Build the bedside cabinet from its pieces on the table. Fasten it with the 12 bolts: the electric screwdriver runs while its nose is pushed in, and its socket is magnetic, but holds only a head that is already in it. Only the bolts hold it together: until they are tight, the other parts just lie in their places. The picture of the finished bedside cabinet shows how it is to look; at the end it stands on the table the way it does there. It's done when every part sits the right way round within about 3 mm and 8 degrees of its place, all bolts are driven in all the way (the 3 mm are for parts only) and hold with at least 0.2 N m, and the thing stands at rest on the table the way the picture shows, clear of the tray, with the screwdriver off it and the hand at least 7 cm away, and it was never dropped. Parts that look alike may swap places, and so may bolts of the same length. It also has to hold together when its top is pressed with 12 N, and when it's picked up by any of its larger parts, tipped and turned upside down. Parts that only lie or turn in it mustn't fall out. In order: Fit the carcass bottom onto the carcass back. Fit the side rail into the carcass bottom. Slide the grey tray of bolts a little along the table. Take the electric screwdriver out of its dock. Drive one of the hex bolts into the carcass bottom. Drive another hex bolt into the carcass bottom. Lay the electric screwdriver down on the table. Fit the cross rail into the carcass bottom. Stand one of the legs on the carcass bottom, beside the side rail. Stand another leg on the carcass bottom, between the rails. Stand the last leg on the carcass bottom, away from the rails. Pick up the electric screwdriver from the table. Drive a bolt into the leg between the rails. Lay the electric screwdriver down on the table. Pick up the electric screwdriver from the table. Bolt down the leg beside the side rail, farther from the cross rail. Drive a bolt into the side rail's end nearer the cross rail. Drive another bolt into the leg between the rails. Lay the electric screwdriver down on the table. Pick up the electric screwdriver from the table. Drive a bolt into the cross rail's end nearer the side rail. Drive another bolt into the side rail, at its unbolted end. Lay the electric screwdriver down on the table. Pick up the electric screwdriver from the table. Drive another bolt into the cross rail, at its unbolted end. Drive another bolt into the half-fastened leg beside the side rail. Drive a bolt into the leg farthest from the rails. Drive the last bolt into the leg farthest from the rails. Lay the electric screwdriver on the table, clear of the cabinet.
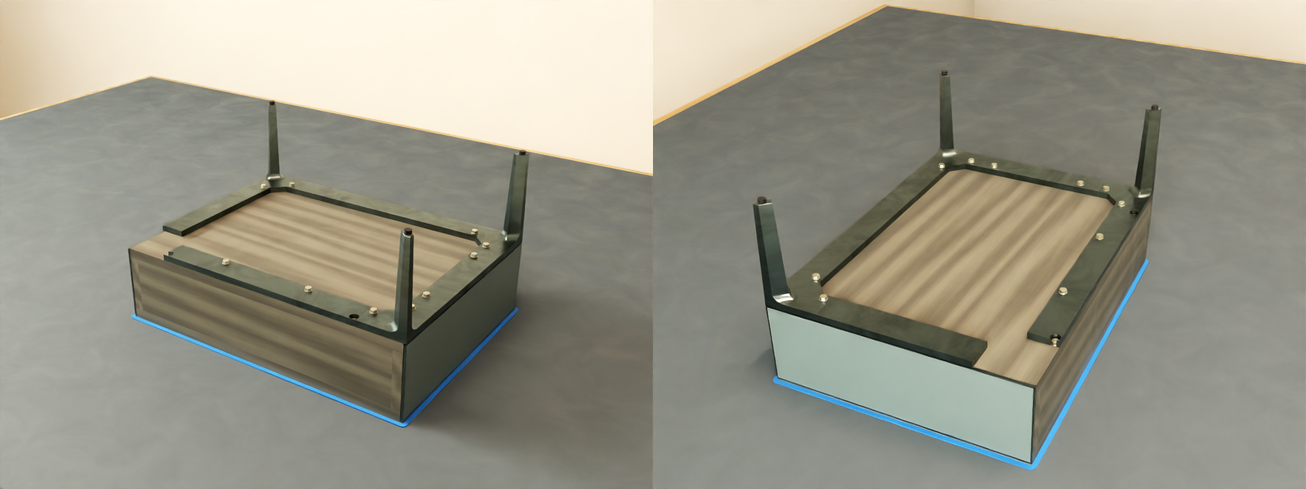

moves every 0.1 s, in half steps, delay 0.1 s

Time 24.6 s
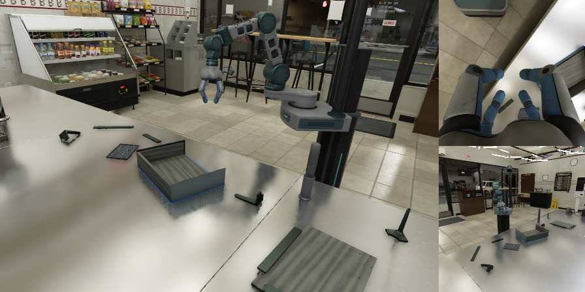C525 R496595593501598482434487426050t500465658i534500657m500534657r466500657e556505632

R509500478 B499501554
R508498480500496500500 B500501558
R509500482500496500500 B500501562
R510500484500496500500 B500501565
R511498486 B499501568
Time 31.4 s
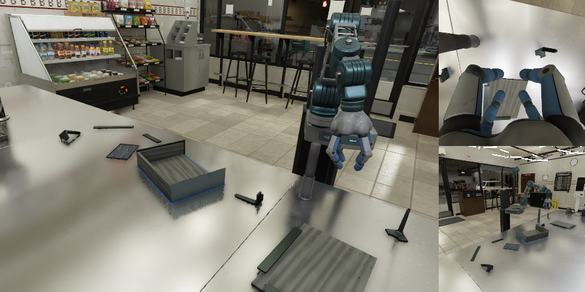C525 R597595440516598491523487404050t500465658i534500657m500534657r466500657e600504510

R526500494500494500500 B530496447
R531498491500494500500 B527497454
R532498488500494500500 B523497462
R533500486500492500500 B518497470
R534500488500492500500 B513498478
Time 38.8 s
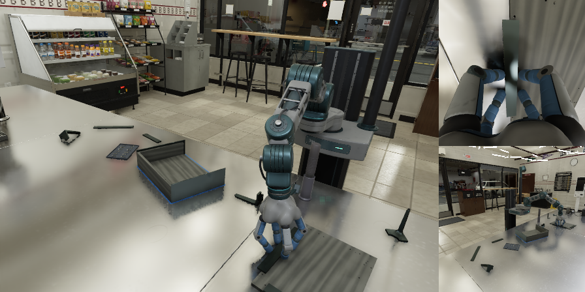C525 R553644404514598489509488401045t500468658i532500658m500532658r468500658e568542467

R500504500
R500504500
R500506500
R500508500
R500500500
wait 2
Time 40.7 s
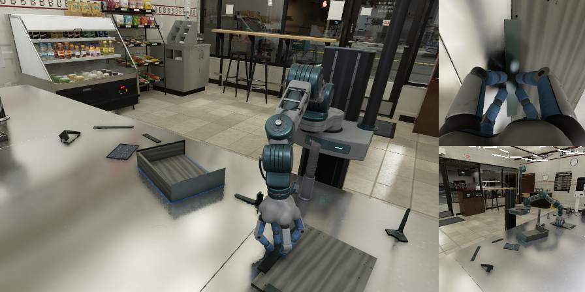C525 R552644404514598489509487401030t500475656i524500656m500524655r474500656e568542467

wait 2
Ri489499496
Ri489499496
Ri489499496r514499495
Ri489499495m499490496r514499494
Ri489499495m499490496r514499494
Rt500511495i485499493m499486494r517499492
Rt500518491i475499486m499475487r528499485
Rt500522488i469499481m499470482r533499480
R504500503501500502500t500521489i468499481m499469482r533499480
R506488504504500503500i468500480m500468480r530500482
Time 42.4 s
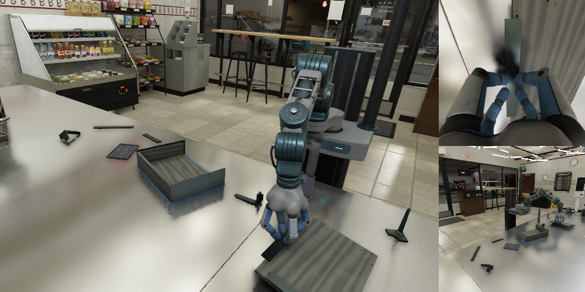C525 R555635407506600494510494401023t500480654i523500656m500522656r480500654e575533468

R540440540513498513500t500516492m500470481
R539446543511498513500
R539452548511498513500r527500484
R541458547512498512500t500514493
R544460543513498513500r526500485
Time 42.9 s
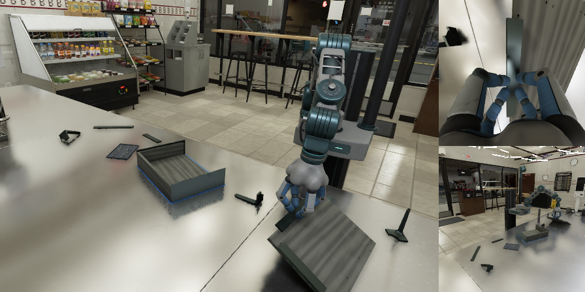C525 R565620418493600505509505401021t500482652i523500656m500522656r481500653e588518475

R546458538513498513500
R547456528514498515500i468500479
R547456514514498515500t500512494
R547460504512498514500m500469480r524500487
R535468498509498509500t500511495r523500487
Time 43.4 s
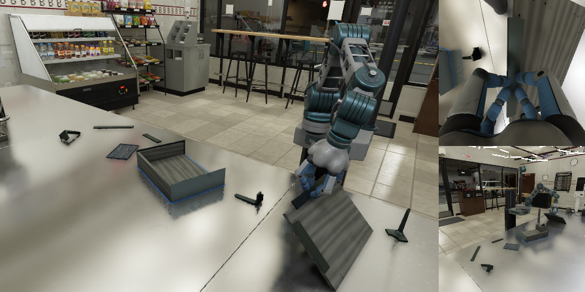C525 R576609427480597516508517402019t500484651i524500657m500522656r483500652e601512478

R524478495507498505500t500510496r522500488
Rm501469479
R504496498m501469479r520501490
Ri467501478m501469479r520501490
Ri467501478m501469479r520501490
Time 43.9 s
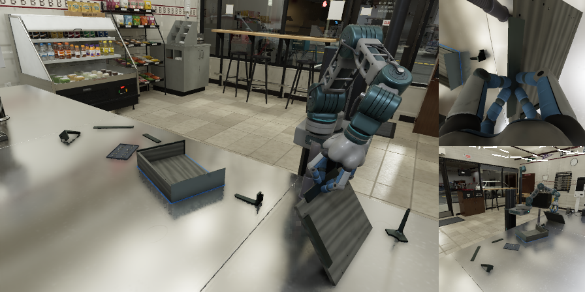C525 R581604426475595520507522403018t500485650i524500657m500522657r485500651e607513476

Rt500509497i467501478m501469478r520501490
Rt500505499i471501482m501473482r515501494
Rt500502500i476501486m502478486r510501497
Rt500500502i480502489m502482489r506502499
Rt500498503i483502491m502484491r504502501
Rt500497503i484502492m502486492r502502502
Ri485502492m503487493r501502502
R504496498t500500501i488500494m500490494r504500499
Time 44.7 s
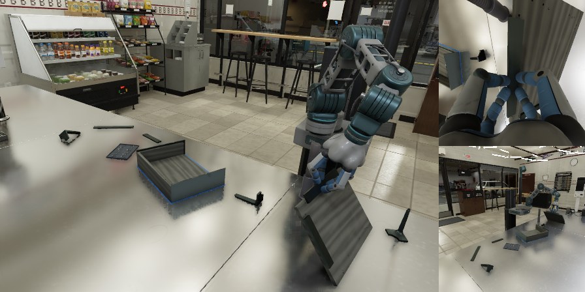C525 R581604426475595520508523403022t500482653i525500657m500523657r483500653e607513476

R508490494496500497500i489500494r503500499
R514482488495500494500m500491495
R522476482493500490500t500499500r502500500
R531470478491500487500i488500494
R536468473489498483500t500499501i496500499m500500501r500500501
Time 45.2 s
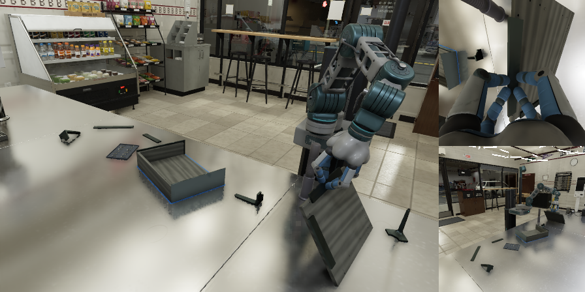C525 R584601424478596517508519402016t500482654i521500655m500516653r484500653e607512477

R539470470487500482500t500499502i502500502m500503502r499500501
R540472469487500482500t500499501r500500501
R540476469488500484500i500500501m500501500r502500499
R539480470488500486500t500501499i498500499m500498499r504500498
R532484475492500488500t500502499i497500498m500497499r505500498
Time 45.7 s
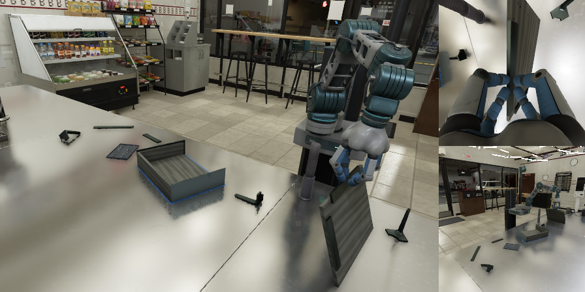C525 R595593415492599506510507401018t500480655i517500655m500518654r481500655e605510481

R524490481496500491500t500502499i497500498m500496499r505500498
R516498488497500495500
Rr502500499
R498500501500500500500t500502500i498500500m500499500r502500500
Rm500499500r502500500
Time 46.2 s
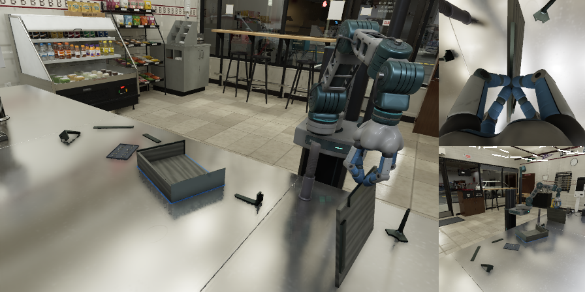C525 R601591411498600502511502401012t500482654i514500653m500514653r486500653e605510480

Ri498500500
Rt500502500i498500500m500498500r502500500
Rr502500499
Ri498500499m500498499r503500499
R500496500t500501500i497500499m500497499
Rt500501500r503500499
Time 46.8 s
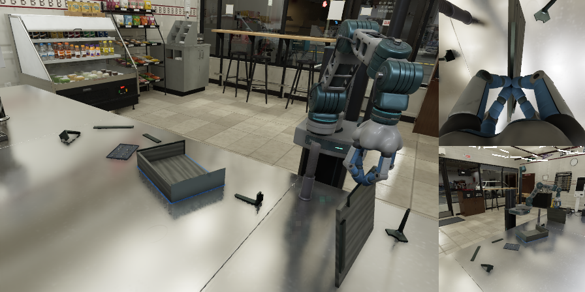C525 R601591411498600502510502401008t500486654i512500653m500512653r488500653e605510480

R500502500t500501500
hold
Ri498500499
R500498500
hold
R500498500
R500502500
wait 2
R500498500
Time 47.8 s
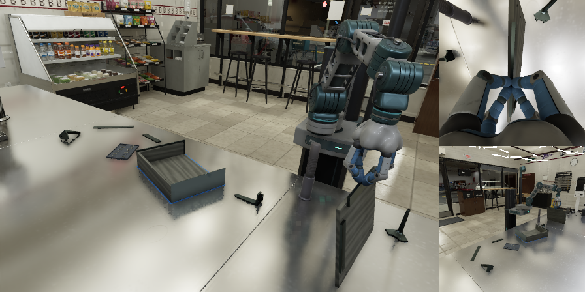C525 R601591411498600502510502401007t500486654i511500653m500512653r488500653e605510480

hold
R500502500
R505502497
R500498500
hold
R496500502
hold
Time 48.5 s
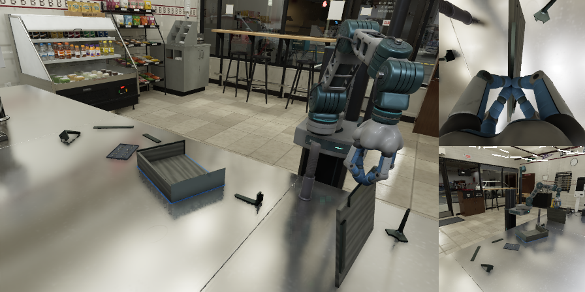C525 R601591411498600502510502401007t500486654i511500653m500512653r488500653e605510480

hold
R502500499
R522504480499502498500t500497500i502500500m500502500r499500500
R548512454496506496500t500495502i505500502m500505502r495500502
R548520456t500484503i519500504m500518504r481500504
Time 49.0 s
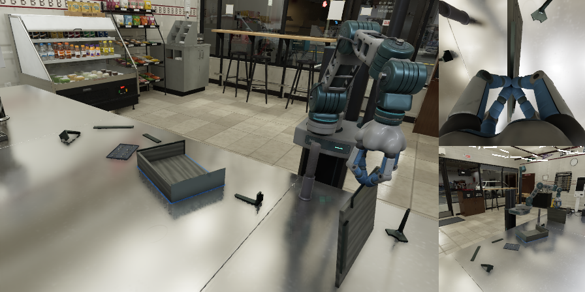C525 R603591408499600501509501400009t500485654i512500653m500513653r489500652e606510479

R522528482499502498500t500489503i513500504m500513504r484500506
R497524504i512500504m500511503r486500505
R488524512t500493503i503500501m500503501
R481526516t500492504r490500504
R470528524t500490505i499500500m500499500r488500505
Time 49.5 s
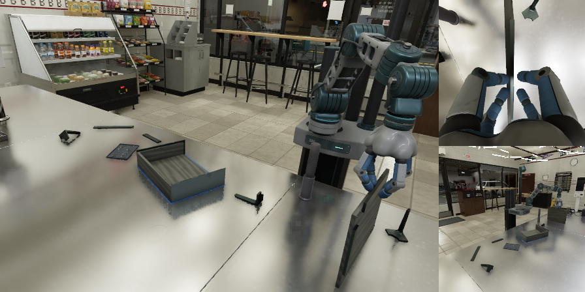C525 R606593406500600500508500400030t500479654i528500658m500528658r479500654e607512476

R459532534t500489505r487500505
R457534535t500488506r486500506
R461538535t500488505r486500505
R467538532t500489505r494500502
R471538532t500490504r504500499
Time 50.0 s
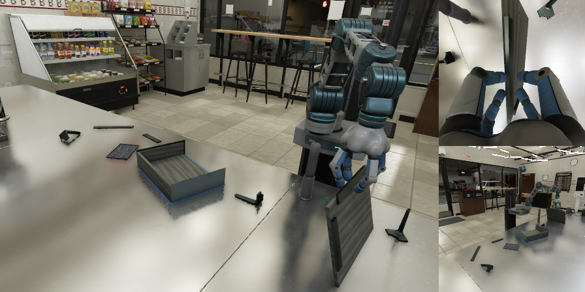C525 R595596414500600500507501400034t500474657i527500658m500527658r466500660e602509482

R471534532501500502500t500496502r507500498
R471530532r509500497
R470530530t500500501r509500497
R475526526t500502500r509500497
R480520519t500503499r509500497
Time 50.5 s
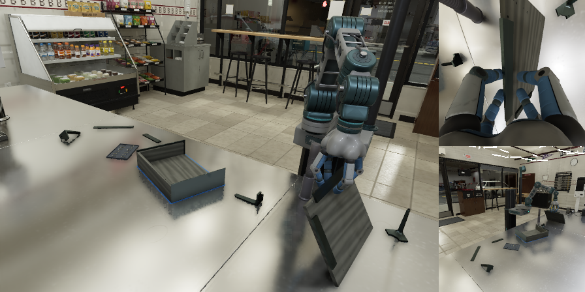C525 R586603423499600501507502400040t500467660i527500658m500527657r469500658e598508486

R491510509t500504498r509500497
R499504503t500504498
hold
Rt500503499
Rr504500499
R501502502i494500500m500495500r501500500
R500504504r499500501
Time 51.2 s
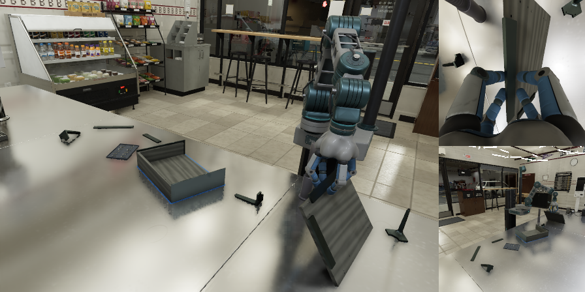C525 R584605425499600501507501400034t500473658i526500658m500526658r475500657e596507488

R496506506i494500500m500495500r498500501
R494506505i494500500m500495500
R496506504i494500500m500495500
Ri494500500m500495500
Ri499500500m500495500
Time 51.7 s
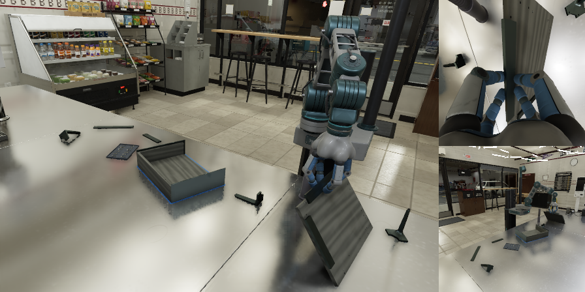C525 R583606426499600501507501400026t500473658i518500658m500518658r472500658e595507488

Rt500502499i497500498m500499499r503500499
Rt500510496i485500492m500487493r516500493
Rt500518491i473500484m500476485r528500486
R500500500501500502500t500522489i469500480m500471481r533500481
Rt500521489i474500483m500477484
hold
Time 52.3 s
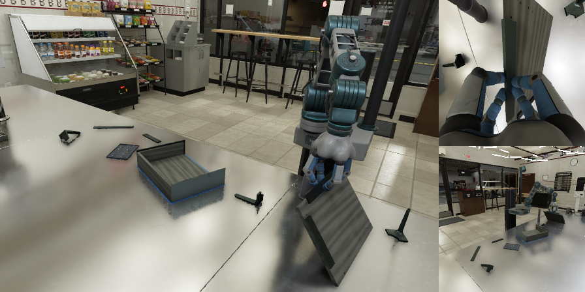C525 R583606426499600501508501400017t500476656i512500655m500512655r476500657e595507489

hold
R498500501i475499484r530499482
R498494501i475499484m499477485r530499482
R498486501i475499484m499477485r530499482
R498472501i475499484m499477485r530499482
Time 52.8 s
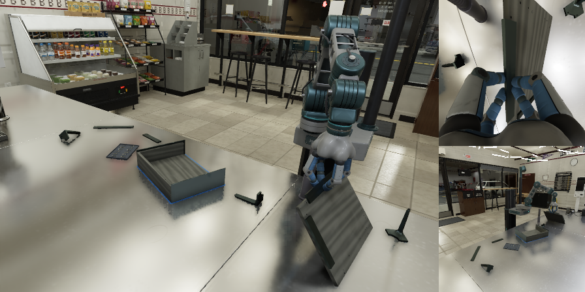C525 R583605426500600500508500400016t500477656i512500655m500512655r476500656e595507489

R500460500i475499484m499477485r529499483
R500456500t500517491i474499483m499476484r528499484
R499456503t500516492i473499482m499475483r526499485
R499464503i472500480m500474481
R500478500
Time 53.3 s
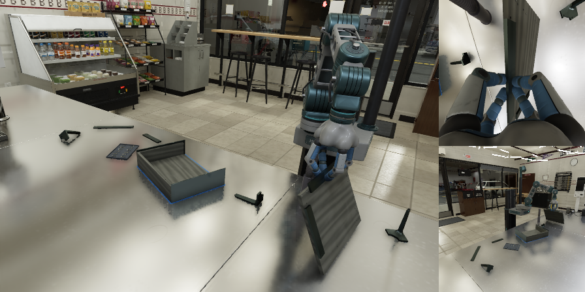C525 R583596426498600502507502400015t500479655i512500656m500513656r479500655e596505492

R500490500
R500494500
R500496500499500498500
R500496500
hold
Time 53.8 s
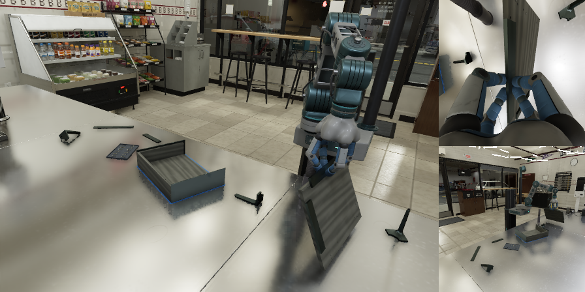C525 R583594426498600502507502400015t500479655i512500656m500513656r479500655e597505492

hold
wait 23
R496494504499502498500
R491490509499504498500
R481484516497510499500
R470480521497514499500
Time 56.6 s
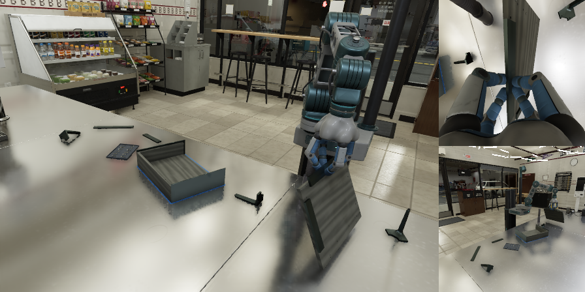C525 R581593427498600501505501400015t500479655i512500656m500513656r479500655e596504495

R456472529498518501500
R445466534498524501500
R437464540498528501500
R431464545498530501500
R428464549496532502500
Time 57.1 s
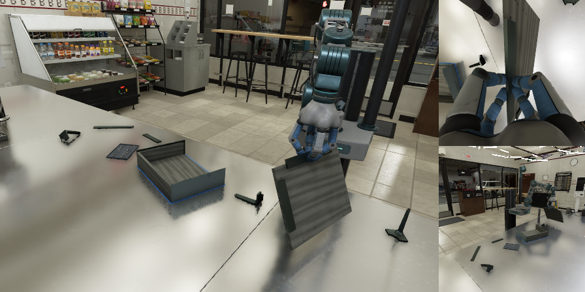C525 R568585436497600500484500401015t500479655i512500656m500513656r479500655e592502503

R428464549496532502500
R427466550496532502500
R426470548496532502500
R427472545496532502500
R428472545496532502500
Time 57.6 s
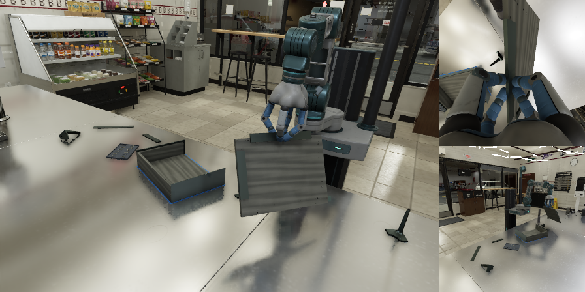C525 R548577449494600499456496410015t500479655i512500656m500513656r479500655e588501512

R429474546496532502500
R429476551496534502500
R427478552495534503500
R428480549494532501500
R426484548494532501500
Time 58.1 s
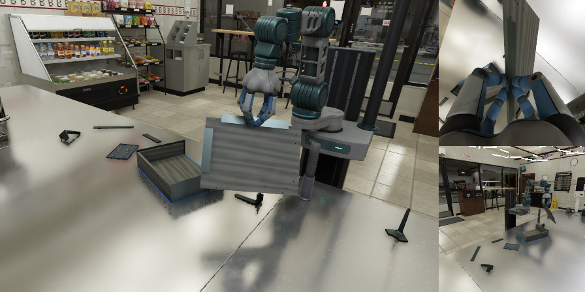C525 R531572461492600498433493426015t500479655i512500656m500513656r479500655e584501516

R422488550495534503500
R421492553495536503500
R421494553493534504500
R423496552492534502500
R424496553492536502500
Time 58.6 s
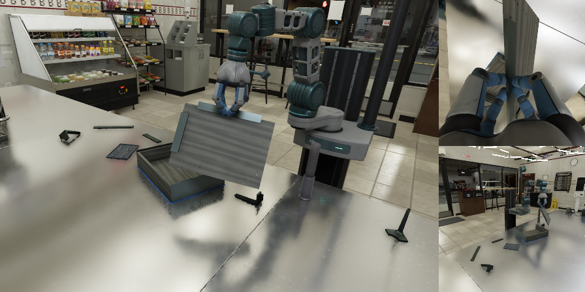C525 R510570475490599497413490451015t500479655i512500656m500513656r479500655e576502519

R424498553493534504500r526500485
R423504552493534504500
R422512550492534502500
R424520549492534502500
R427522547493532504500
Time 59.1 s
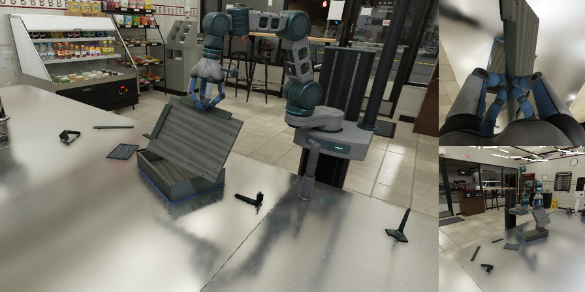C525 R489572489488599495402487482015t500479655i512500656m500513656r479500655e563505522

R434520546493530504500
R444518539493526504500
R452516535495522503500
R466514526495516503500
R476514519496510502500
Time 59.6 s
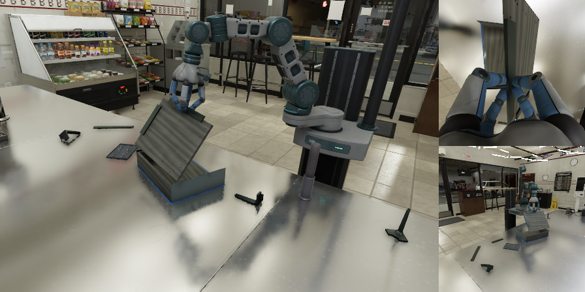C525 R473578501485599494401486509015t500479655i512500656m500513656r479500654e551511526

R486510512496506502500
R494506505
hold
R503498501497500504500
hold
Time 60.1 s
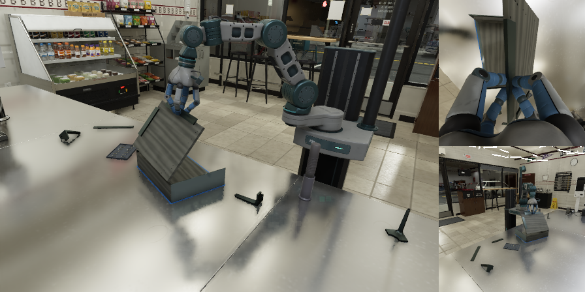C525 R469581504485599494402486515015t500479655i512500656m500513656r479500654e548512527

hold
R500494500499500503500
hold
hold
hold
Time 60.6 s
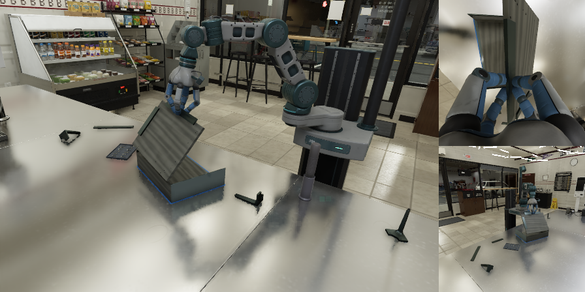C525 R469581504484598493402485515015t500479655i512500656m500513656r479500654e549512528

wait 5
R501500502
R502506504
R503512505496500500500
R503514505
R504512503
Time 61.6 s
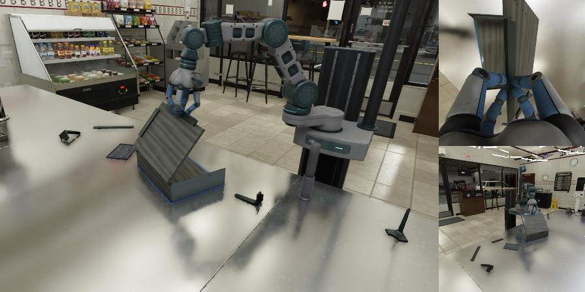C525 R469583504484598493402485515015t500479655i512500656m500513656r479500654e549512528

R508506494
R508498489
R505496493498500501500
R502498499495500498500
R497500504492500497500
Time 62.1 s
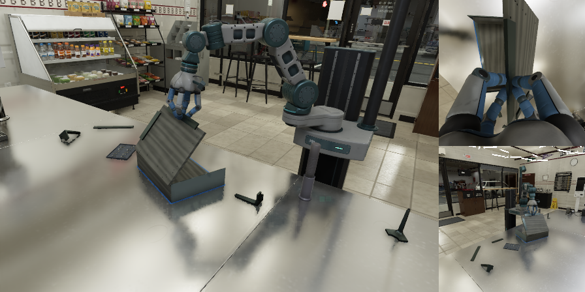C525 R470585503484598492402486516015t500479655i513500656m500513656r479500654e550511528

R495502507492498497500
R496504509494498496500
R496504506495498498500
R500504504
R501502502499498503500
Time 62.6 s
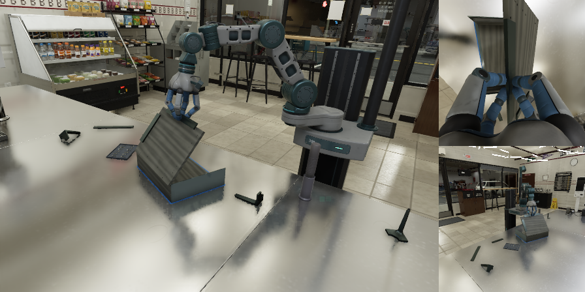C525 R469587505487599489402489516015t500479655i513500656m500513656r479500654e547513530

hold
R500496500498500501500
R501496502
hold
Rt500515493i473500482m500475483r524500487
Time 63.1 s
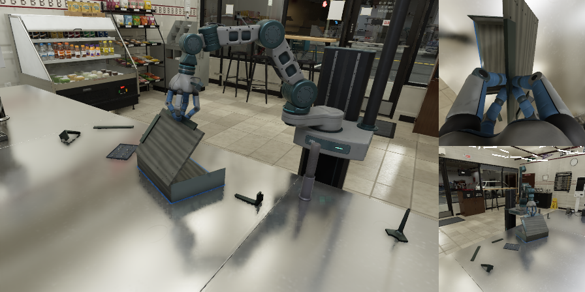C525 R469588505487599489402489516015t500479655i513500656m500513656r479500654e547513530

R504500503t500513494i476500484m500478485r522500489
R510506506t500512494i477500485m500479486r520500490
R521514514t500511495i479500487m500481488r519500491e514488511
R529522522500500500500i480500487m500482488r518500491
R533528526t500510496i480500488m500482489
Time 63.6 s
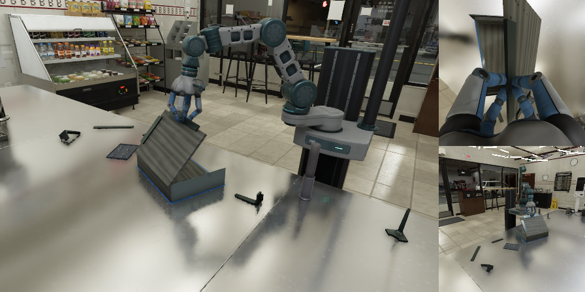C525 R472591507486598488402488516015t500479655i513500656m500513656r479500655e549511531

R534532528i481500488m500483489r517500491
R534536528502500499500i482500489m500484490r517500491
R531540527502500499500r518500491
R529542526501500497500i482500490m500484491
R525544528503500496500i483500490m500485491
